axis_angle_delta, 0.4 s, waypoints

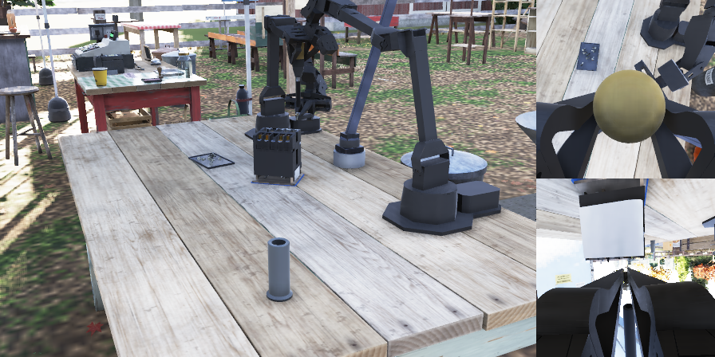R 157 -44 162, 70 66 -27, -69 72 -1, 4. L 160 -40 332, 10 -53 -85, -98 -18 0, 35. Camera 897 1484 525, -36 -88 -31, -92 39 -2

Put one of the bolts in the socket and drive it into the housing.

right position: 0.0 0.0 0.0; gripper: 0.0
left position: 0.0 0.0 -1.5; rotation: 0.90 -0.09 -0.43 1.5; gripper: 2.5
